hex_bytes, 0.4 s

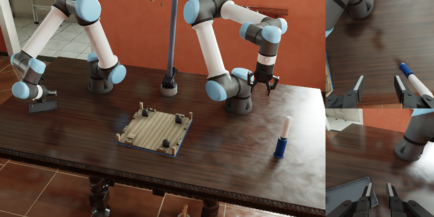R -600 966 1565, 19 56 81, 98 -13 -14, 26. L 448 799 1325, 0 100 0, 94 0 -33, 56. Camera 1075, 0 56 83, 100 -1 0

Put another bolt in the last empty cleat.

60A72E96091C8EE736B2780080080080080080058F
